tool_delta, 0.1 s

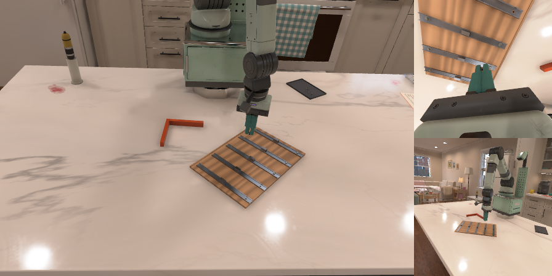R 161 581 776, 0 100 0, -96 0 27, 4. Camera 649, 3 62 78, 100 -4 0

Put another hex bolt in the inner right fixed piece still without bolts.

R537536505500500494496
